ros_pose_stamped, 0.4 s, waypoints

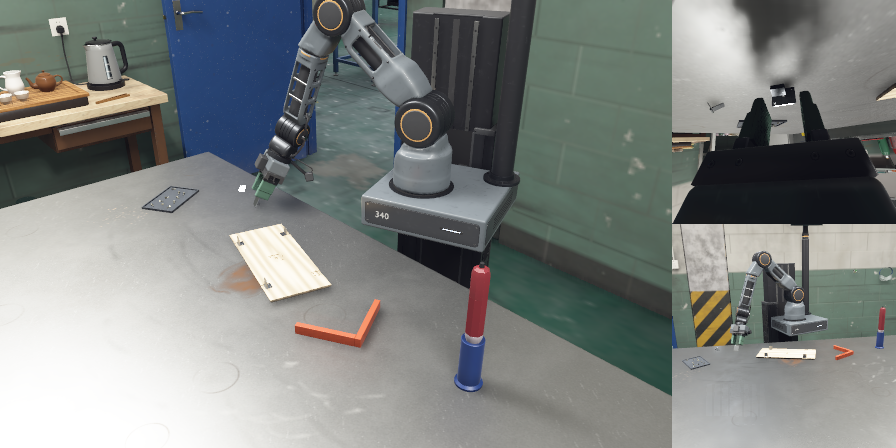R 130 -434 803, 37 -35 -86, 70 71 1, 38. Base. Camera 1324 462 1477, -77 -43 -47, -48 88 -2
pose: {position: {x: 0.1301, y: -0.4341, z: 0.8026}, orientation: {x: 0.367, y: 0.892, z: -0.098, w: 0.245}}
gripper: {position: 0.0380}
base: {forward: 0.0000, left: 0.0000, turn_left: 0.000}

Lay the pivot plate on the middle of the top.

pose: {position: {x: 0.1276, y: -0.4310, z: 0.7818}, orientation: {x: 0.370, y: 0.891, z: -0.099, w: 0.245}}
